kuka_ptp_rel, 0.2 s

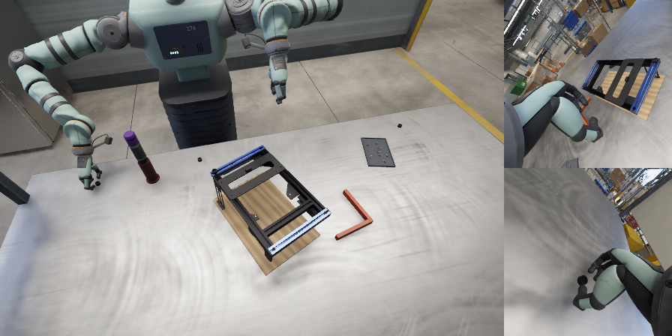R joints 29 85 -51 115 44 -55 95, 453 -403 7, 0 0 -100, 97 -26 0, 17, tips 14 19 91, 14 60 91, 6 36 62. L joints 88 81 -57 118 102 -93 88, 520 241 302, 0 0 -100, -100 0 0, 16, tips 14 -19 91, 14 -59 92, 6 -37 62. Torso joints 208. Base. Camera 1114 65 744, -63 10 -77, 20 98 -4

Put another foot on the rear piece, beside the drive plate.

R: PTP_REL {A1 -0.18, A2 -0.66, A3 -0.10, A4 -0.47, A5 -0.58, A6 0.02, A7 0.06}
R: GRIP(16.3)
